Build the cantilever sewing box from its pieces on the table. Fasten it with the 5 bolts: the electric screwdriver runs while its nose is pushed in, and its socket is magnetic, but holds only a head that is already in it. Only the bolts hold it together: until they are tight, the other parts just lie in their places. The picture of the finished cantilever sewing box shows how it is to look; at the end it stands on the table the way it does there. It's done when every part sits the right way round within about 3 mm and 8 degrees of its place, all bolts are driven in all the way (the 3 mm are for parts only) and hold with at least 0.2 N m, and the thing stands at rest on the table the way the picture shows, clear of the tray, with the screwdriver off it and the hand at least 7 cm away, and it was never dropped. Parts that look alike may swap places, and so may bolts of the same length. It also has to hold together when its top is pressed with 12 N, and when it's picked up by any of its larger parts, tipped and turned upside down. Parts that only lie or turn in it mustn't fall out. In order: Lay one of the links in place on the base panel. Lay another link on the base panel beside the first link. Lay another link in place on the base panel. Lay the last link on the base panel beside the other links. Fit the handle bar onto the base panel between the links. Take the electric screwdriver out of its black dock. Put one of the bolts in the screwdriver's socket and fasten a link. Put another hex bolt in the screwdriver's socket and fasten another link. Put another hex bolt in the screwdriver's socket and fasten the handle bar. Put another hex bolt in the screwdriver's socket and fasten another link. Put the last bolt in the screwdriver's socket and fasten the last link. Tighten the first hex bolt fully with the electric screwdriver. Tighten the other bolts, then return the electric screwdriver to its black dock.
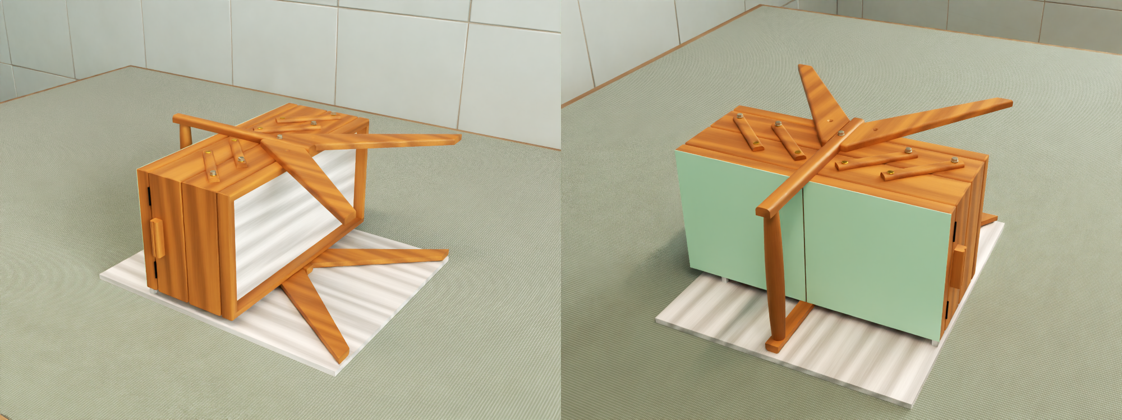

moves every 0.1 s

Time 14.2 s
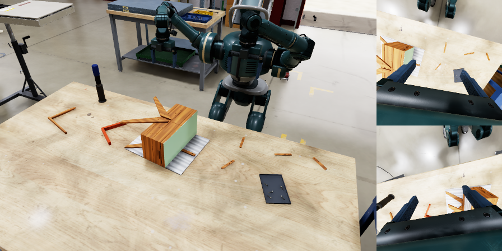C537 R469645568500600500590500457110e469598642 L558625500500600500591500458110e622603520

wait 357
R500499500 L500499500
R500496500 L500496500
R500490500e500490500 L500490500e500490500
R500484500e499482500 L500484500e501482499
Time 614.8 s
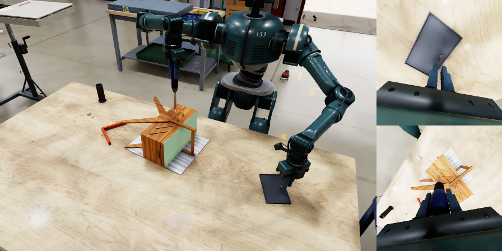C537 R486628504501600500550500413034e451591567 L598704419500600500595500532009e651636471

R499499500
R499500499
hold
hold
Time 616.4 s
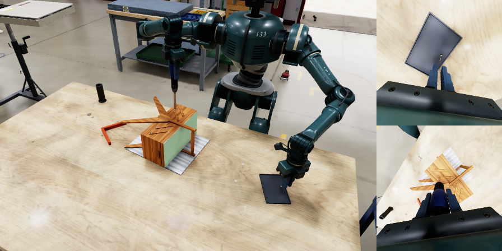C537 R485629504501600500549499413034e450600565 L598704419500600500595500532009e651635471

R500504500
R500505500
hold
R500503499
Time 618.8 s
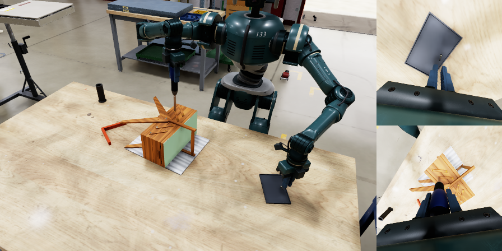C537 R485632504501600500549500413034e450602565 L598704419500600500595500532009e651635471

hold
hold
R500505500
hold
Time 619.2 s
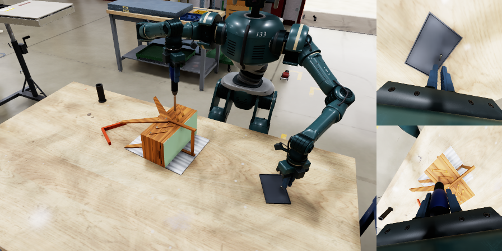C537 R486632504500600500549500413034e450602565 L598704419500600500595500532009e651635471

hold
hold
R500505500
hold
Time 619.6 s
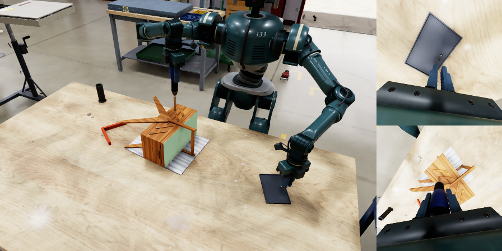C537 R486632504500600500549500413034e450602565 L598704419500600500595500532009e651635471

hold
hold
R500505499
hold
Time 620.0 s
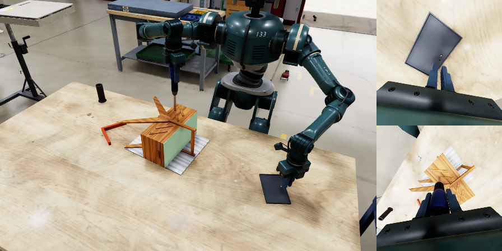C537 R486632504500600500549500413034e450602565 L598704419500600500595500532009e651635471

R500505500
R500505500500500499500
hold
hold
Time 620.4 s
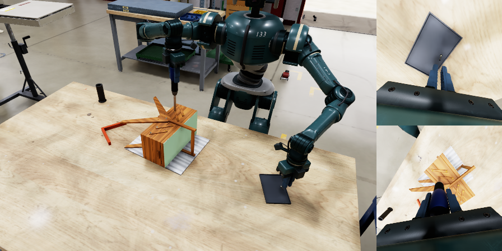C537 R486633504500600500549500413034e450602565 L598704419500600500595500532009e651635471

R500505500
hold
R500506500
hold
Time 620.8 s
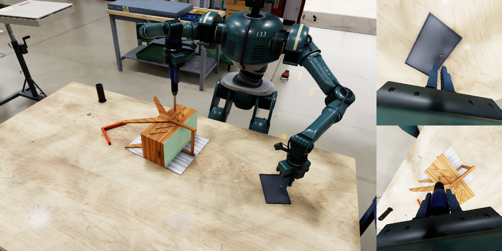C537 R486633504500600500549500413034e450602565 L598704419500600500595500532009e651635471

R500505500
hold
hold
R500505500
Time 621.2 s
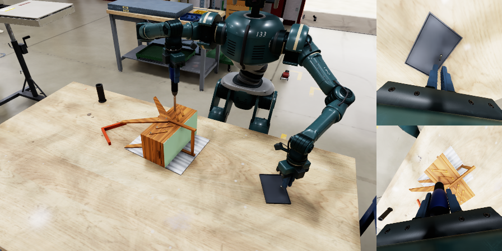C537 R485633504500600500549500413034e450602565 L598704419500600500595500532009e651635471

hold
R500506500
hold
R500505500
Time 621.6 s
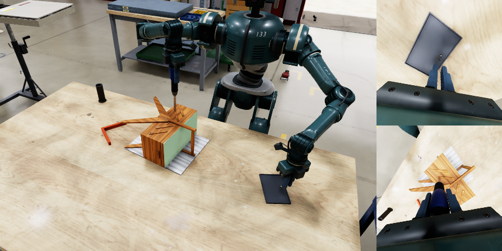C537 R485633504500600500549500413034e450602565 L598704419500600500595500532009e651635471

hold
hold
R500505500
R500506500
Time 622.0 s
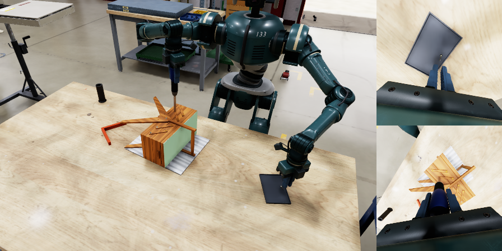C537 R485633504500600500549500413034e450602565 L598704419500600500595500532009e651635471

hold
hold
R500505500
hold
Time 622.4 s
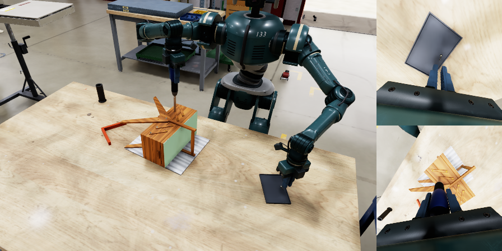C537 R485633504500600500550500413034e450602565 L598704419500600500595500532009e651635471

hold
hold
hold
Re505540487
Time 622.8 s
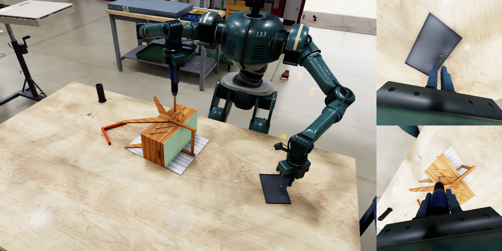C537 R486633504500600500549500413034e450602565 L598704419500600500595500532009e651635471

hold
R499502499
R500497500e499495502
R500494500
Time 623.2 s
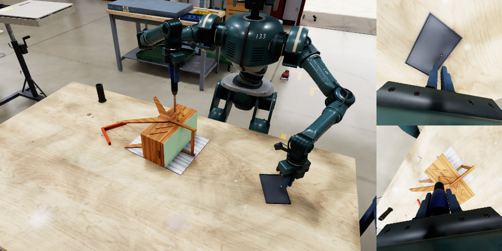C537 R485632504501600500549500413034e451611561 L598704419500600500595500532009e651637471

R500493500e500492501
R501492500 Le500501500
R501496501e500496501
hold
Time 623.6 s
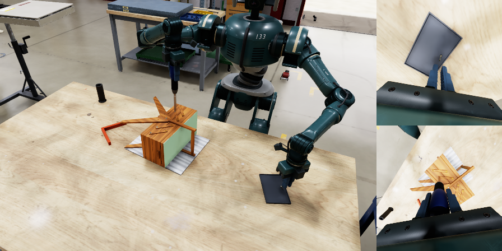C537 R485630504501600500549500413034e451609561 L598704419500600500595500532009e651637471

hold
R500499500
hold
hold
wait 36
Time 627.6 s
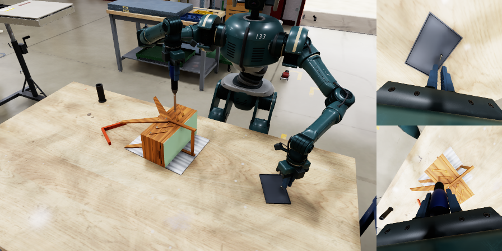C537 R485630504501600500549500413034e451608561 L598704419500600500595500532009e651637471

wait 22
L500500500499500500500
L499502501496500498500
L499504503493500497500
L499504504489500496500
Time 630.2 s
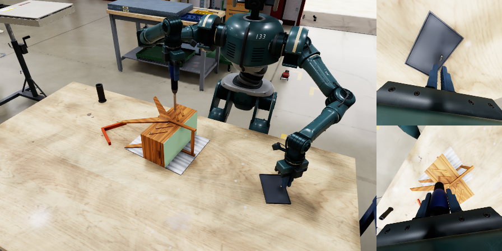C537 R485630504501600500549500413034e451608561 L598704419502600496595500532009e653637471

L500505504486499495500
L498506504485499495500
L498507504485500495500
L499510503489500497500
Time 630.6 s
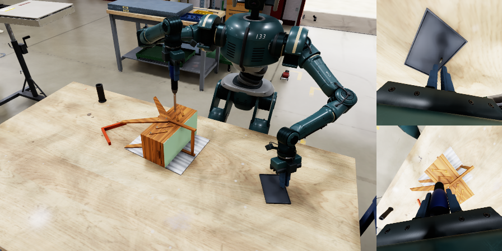C537 R485630504501600500549500413034e451608561 L597707421510596473594500533009e655639473

L500513502494500498500
L500512501
L500509500
L500505500
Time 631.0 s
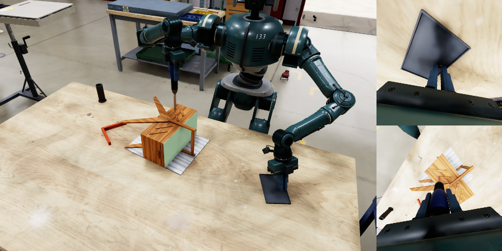C537 R485630504501600500549500413034e451608561 L597712421512594467594500533009e655641474

L500502500
hold
L500501500500500500491
hold
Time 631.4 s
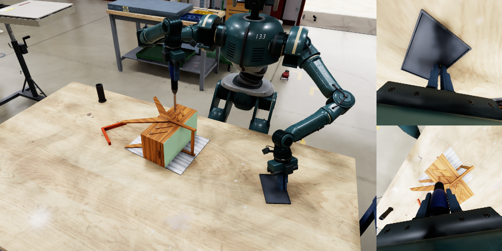C537 R485630504501600500549500413034e451608561 L597712421512594467594500533003e655641474

hold
hold
hold
L499500501
L497500501
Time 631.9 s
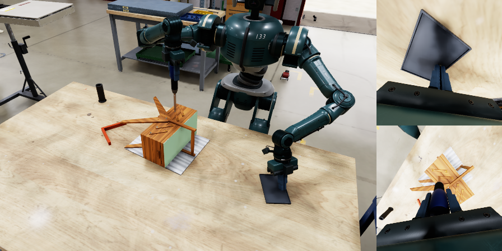C537 R485630504501600500549500413034e451608561 L597712422512594467594500533001e655641474

L495500501
L495501501
hold
L499501500500500501514
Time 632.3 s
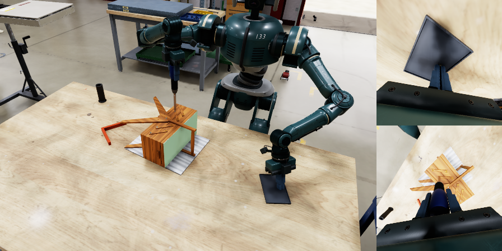C537 R485630504501600500549500413034e451608561 L595712422512594467594500533001e653641474

L500501500500500500508
hold
hold
L501501499501500501500
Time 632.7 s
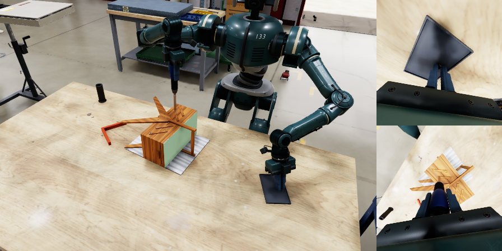C537 R485630504501600500549500413034e451608561 L595712422512594467594500533009e653641474

L501502499506500503500
L501503499511500504500
L502503499514500504500
L502503499515500504500
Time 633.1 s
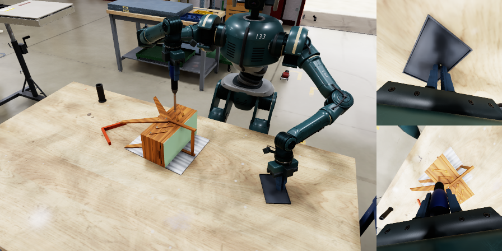C537 R485630504501600500549500413034e451608561 L595713422506598481594500533009e652641473

L502503499514500505500
L501503499512500505500
L501503499508500503500
L501503500504500501500
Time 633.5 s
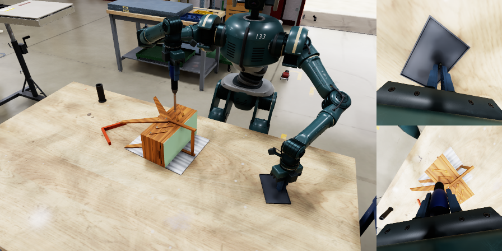C537 R485630504501600500549500413034e451608561 L596713422500600499594500533009e649641472

hold
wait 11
L500502501
hold
L499502502
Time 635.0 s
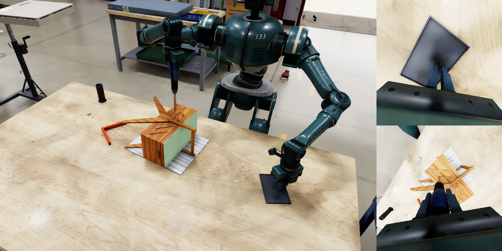C537 R485630504501600500549500413034e451608561 L596713422500600500594500533009e649641472

hold
hold
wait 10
L500502501500500500491
hold
